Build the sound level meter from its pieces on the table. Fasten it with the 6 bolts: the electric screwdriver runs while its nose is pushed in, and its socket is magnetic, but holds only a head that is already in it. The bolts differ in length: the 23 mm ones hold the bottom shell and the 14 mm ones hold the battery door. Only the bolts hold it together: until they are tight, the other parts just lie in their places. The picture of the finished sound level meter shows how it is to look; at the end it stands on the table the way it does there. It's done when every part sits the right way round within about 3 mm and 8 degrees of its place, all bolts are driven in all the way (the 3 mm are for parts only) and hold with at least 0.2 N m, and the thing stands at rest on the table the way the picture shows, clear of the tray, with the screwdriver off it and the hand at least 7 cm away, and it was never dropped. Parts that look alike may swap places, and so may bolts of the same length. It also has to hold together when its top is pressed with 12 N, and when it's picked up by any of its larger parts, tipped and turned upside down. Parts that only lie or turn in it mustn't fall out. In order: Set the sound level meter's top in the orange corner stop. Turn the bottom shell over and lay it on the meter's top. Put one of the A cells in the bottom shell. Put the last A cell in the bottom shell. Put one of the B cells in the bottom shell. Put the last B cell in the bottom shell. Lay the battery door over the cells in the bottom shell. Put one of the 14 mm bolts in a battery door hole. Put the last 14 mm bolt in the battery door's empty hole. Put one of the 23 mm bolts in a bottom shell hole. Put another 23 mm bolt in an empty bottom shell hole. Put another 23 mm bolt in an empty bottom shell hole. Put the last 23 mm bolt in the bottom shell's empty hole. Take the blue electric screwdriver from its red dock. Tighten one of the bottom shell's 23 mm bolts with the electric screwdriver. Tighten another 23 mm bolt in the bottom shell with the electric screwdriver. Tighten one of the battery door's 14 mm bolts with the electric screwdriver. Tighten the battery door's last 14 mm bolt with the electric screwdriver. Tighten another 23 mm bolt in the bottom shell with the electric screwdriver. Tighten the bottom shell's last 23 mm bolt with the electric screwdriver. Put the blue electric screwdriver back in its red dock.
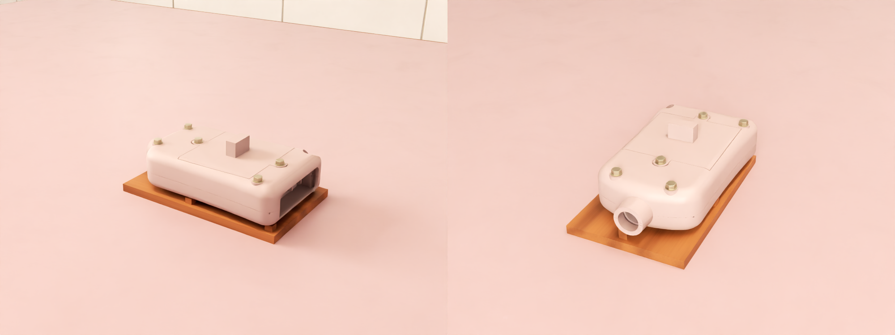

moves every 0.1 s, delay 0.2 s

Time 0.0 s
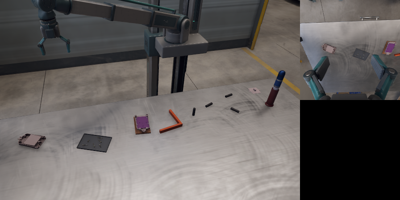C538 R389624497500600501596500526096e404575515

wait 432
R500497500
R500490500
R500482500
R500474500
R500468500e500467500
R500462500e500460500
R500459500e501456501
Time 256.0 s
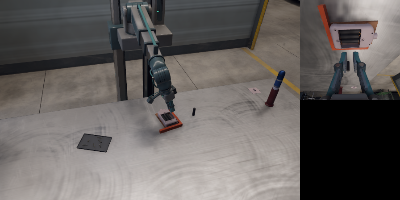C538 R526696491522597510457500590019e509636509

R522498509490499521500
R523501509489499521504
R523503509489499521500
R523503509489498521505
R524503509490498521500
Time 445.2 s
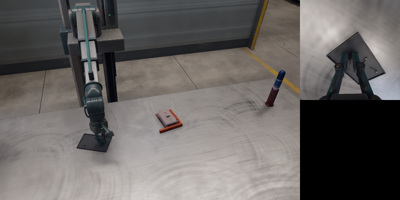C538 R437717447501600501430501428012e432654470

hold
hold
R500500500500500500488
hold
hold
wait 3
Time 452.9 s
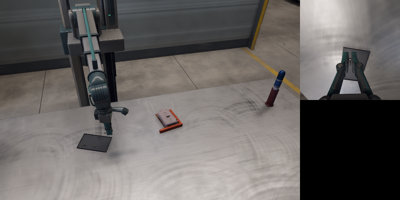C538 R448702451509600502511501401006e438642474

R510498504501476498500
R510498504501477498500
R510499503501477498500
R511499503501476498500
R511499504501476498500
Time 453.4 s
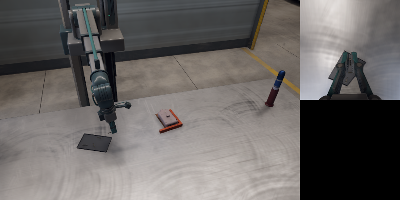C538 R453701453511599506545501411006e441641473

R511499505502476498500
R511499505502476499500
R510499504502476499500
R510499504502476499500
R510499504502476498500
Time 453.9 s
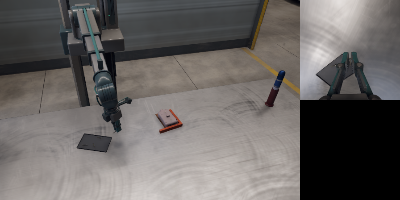C538 R458701454510599512574501433006e446641472

R510499504502476499500
R510499504502476499500
R510498505502476499500
R510498505502476499500
R510498505502476499500
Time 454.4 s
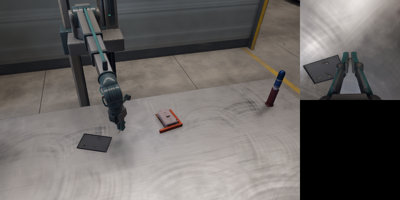C538 R462700456506598518593501464006e451641470

R510498504503476500500
R510498504503476500500
R511498505503476500500
R511499505503477500500
R511499505503477500500
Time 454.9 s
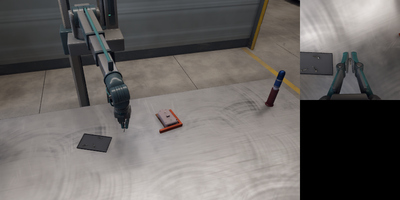C538 R467700458500597523600500499006e458640469

R511498504503476501500
R511498504503476501500
R511498504503476501500
R511498505504476501500
R512498505504476502500
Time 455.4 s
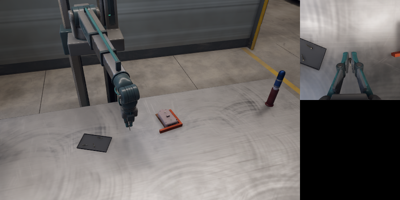C538 R472699460491596525594500534006e467640469

R512498505504477503500
R513499505503477503500
R513498505503477503500
R513498505503476503500
R513497505504476504500
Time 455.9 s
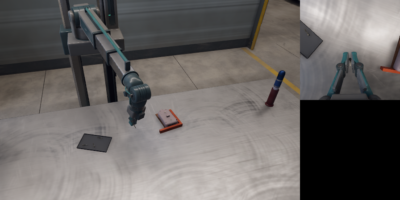C538 R477698463479594525576500565006e478641471

R514498505504476504500
R514498505503477505500
R515499505503477505500
R515499506503477506500
R516499506502477507500
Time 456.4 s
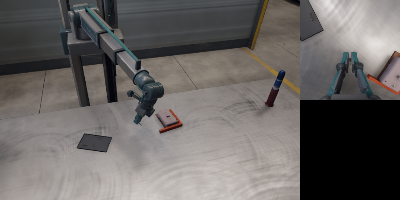C538 R483697465465592519549500587006e490641476

R517498506502477507500
R518497506502477508500
R519497507502477508500
R519498507501478509500
R520498508500478510500
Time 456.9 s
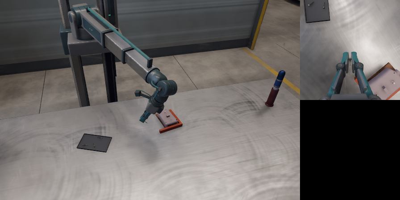C538 R490696468451587508516500599006e504643484

R521497508499479511500
R522496508499479511500
R523496508498480512500
R524496507497480513500
R525496508496481515500
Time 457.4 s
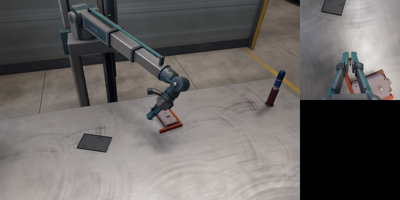C538 R499695471439578490484500599006e518647496

R527496509495482516500
R529495510493484517500
R531495510492486517500
R531495510491487518500
R531497511490487518500
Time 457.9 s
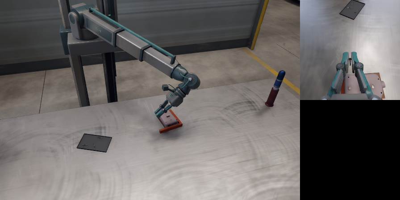C538 R510693475428561466458500591006e533654511

R532497511489487518500
R532497512489487517500
R532499511488487516500
R531501510488487516500
R530510510488488514500
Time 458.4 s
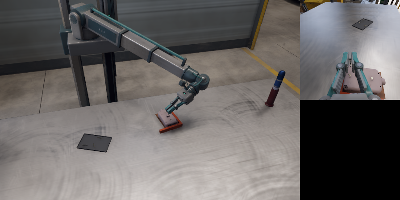C538 R523692480424535445441500581006e547666526

R527519508489490512500
R517527505493493508500
R508528502
R501520500
R499510500
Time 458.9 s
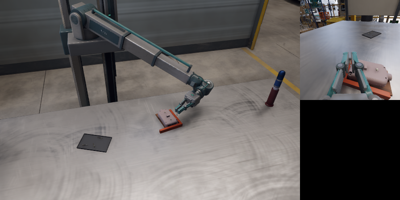C538 R534698483430512430429500571006e554684534

hold
hold
hold
hold
hold
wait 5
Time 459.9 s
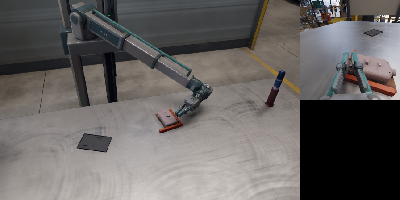C538 R533702483430511430429500571006e554686534

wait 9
R500501500
R500503500
R500506500
R500507500
R500507500
R500507500
R500506500501500500500
R500505500
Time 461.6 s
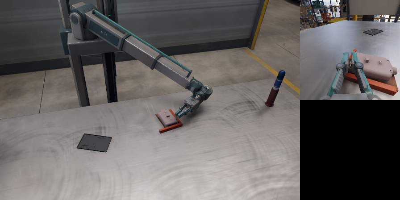C538 R533704483430511430429500571006e554688534

R501503500
hold
hold
R500501500
R500501501
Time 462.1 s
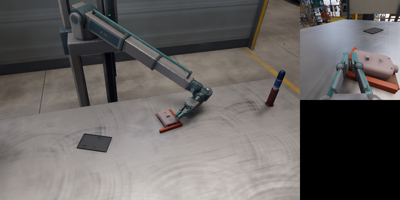C538 R534706483430512430429499571006e554689534

R499502501
R499502500
R499502499
hold
R500502499
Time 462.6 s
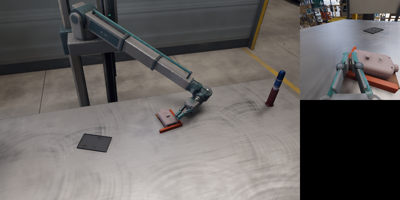C538 R533707483430512430429500571006e554690534

R501502499
R501502500
hold
R501502501
R500502501
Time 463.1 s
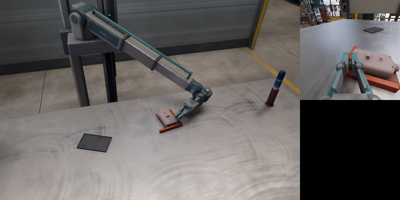C538 R534707483430512430429499571006e554691534

R499502501
hold
R499502499
hold
R500502499
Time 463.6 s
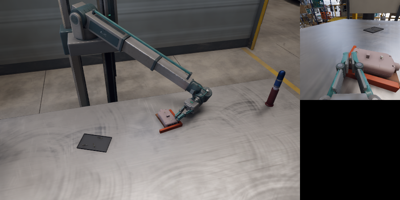C538 R533708483430512430429499571006e554691535

R501502499
R501502500
hold
R500503500
hold
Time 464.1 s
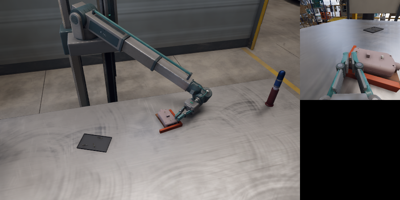C538 R533708483430511430429499571006e554692534

hold
hold
hold
hold
R500502500500500499514
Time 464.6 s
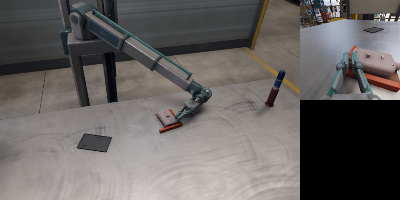C538 R533709483430511430429499571006e554692534

R500502500500500499510
hold
hold
hold
R501496502
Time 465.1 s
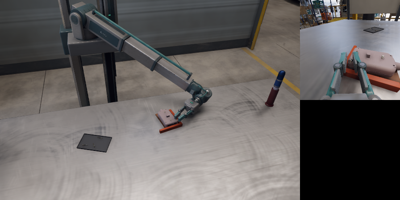C538 R534708483430511429429500570016e554692534

R502491503
R503490503
hold
hold
R500500500
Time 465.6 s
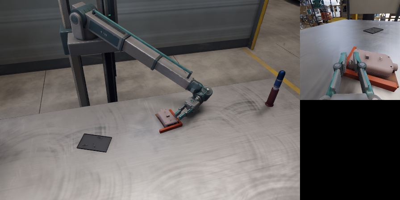C538 R534706484430512430429500570016e555689535

hold
hold
hold
hold
hold
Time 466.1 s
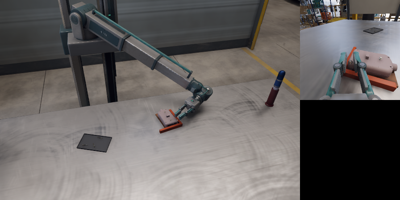C538 R534706484430512430429500571016e555689535

hold
hold
hold
hold
hold
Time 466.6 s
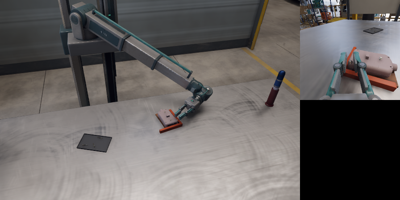C538 R534706484430512430429500571016e555689535

hold
hold
hold
hold
hold
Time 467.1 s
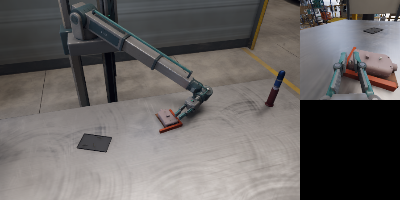C538 R534706484430512430429500571016e555689535

hold
hold
hold
hold
hold
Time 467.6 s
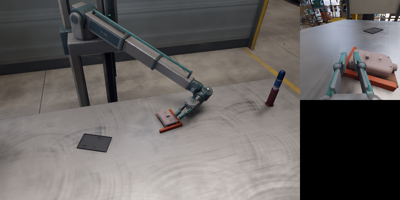C538 R534706484430512430429500571016e555689535

hold
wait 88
R498495500501500500500
R496486499502501499500
R485479495504502496500
R469475489507505492500
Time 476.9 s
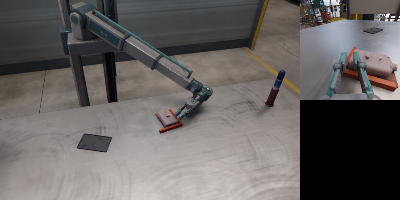C538 R534705484430512430429500571016e554688535

R454479484510507488505
R446485481512509486500
R443492481513509484500
R443497480513509484500
R443500481513509483497
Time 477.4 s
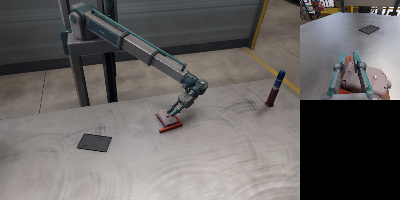C538 R518697478427531439436500577019e538669525

R442502481512509483500
R441503482512510482500
R441503482511510482500
R441503481510510481500
R442503482510509481500
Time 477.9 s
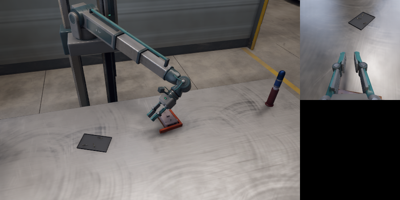C538 R494697470431559457447500585020e512656509

R443503482509509481503
R444503481509509481500
R443503480508509481500
R442503479508509481500
R442503479507509481500
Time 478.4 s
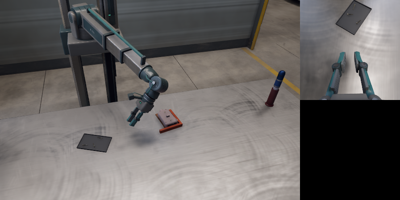C538 R469699462447582477459500591023e482646493

R442505480507509481500
R444506480506509481500
R446507481505509481505
R449508482504509482503
R452509483504508483500
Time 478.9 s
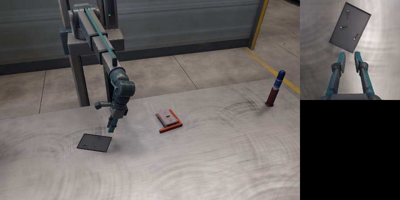C538 R445701453471595492472499596023e449642478

R455511484503507484500
R459515485502507485500
R467520488502505488500
R478525492501504492500
R488522496
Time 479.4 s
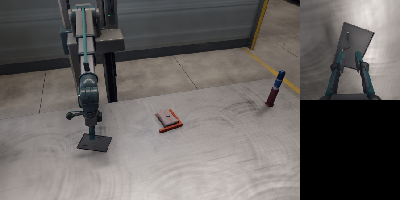C538 R426705445495600499483500599026e421645469

R495514499
hold
hold
hold
hold
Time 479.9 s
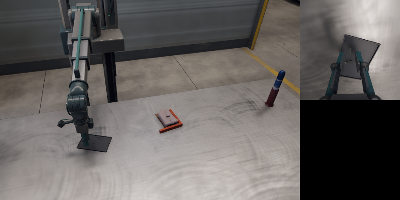C538 R421712444500600500486500599026e417650468

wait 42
R500500500500500500484
R500501500
R501503500500501500500
R501504500500502500500
R500505500
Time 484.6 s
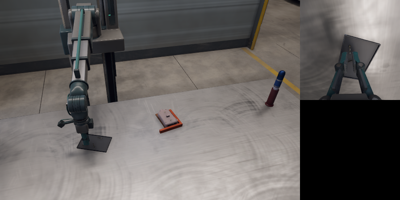C538 R421712444500600500486500599009e417650468

R500504500500502500500
R499505500
R500505500
R499506500
R500506500
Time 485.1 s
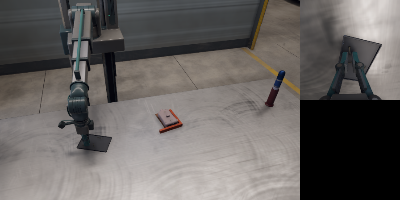C538 R421715444500600500489500599009e417652468

R500506500
R500507499
R500506499
R500505499
R500500500
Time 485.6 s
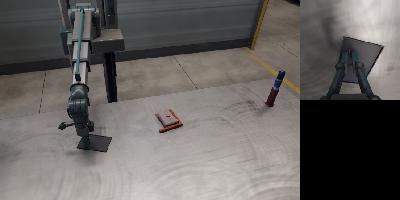C538 R421717444500600500489500599009e417654468

hold
hold
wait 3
R500500500500501500495
R500500500500501500491
hold
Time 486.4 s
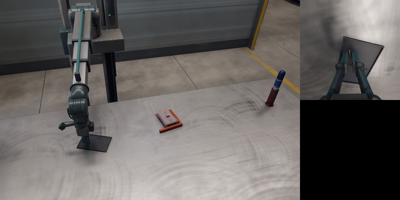C538 R421717444500600500489500599009e417654468

hold
hold
hold
hold
hold
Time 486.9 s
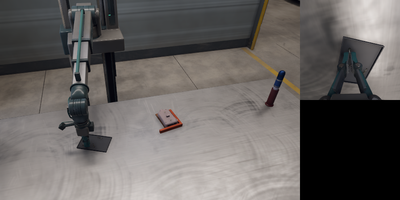C538 R421717444500600500489500599002e417654468

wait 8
R503500503
R506499507500500500514
R507499507500500500506
hold
hold
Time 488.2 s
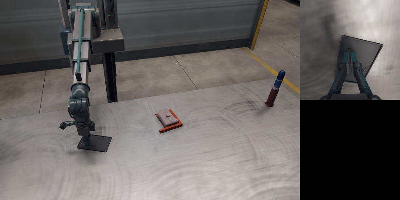C538 R423716446500600500489500599008e418654469

hold
hold
R499500500
R496500500
R492500500
